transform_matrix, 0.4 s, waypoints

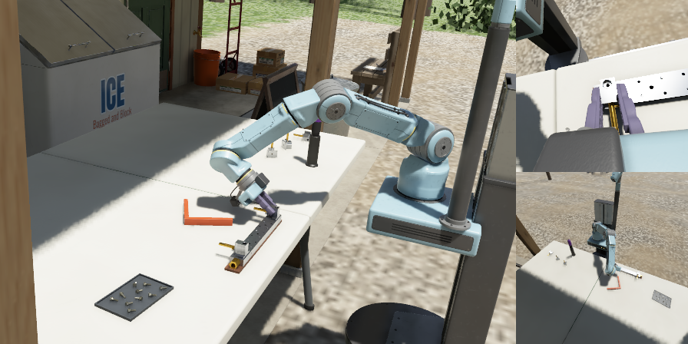R 425 391 47, -79 0 -62, 0 100 0, 19. Base. Camera -8 1811 720, 30 -88 -36, -93 -35 9
matrix: -0.618 0.001 -0.786 0.425 0.002 1.000 0.000 0.391 0.786 -0.002 -0.618 0.047; gripper: 0.019
base: 0.000 0.000 0.000

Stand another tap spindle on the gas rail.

matrix: -0.618 0.002 -0.786 0.425 0.003 1.000 -0.001 0.391 0.786 -0.003 -0.618 0.047; gripper: 0.029
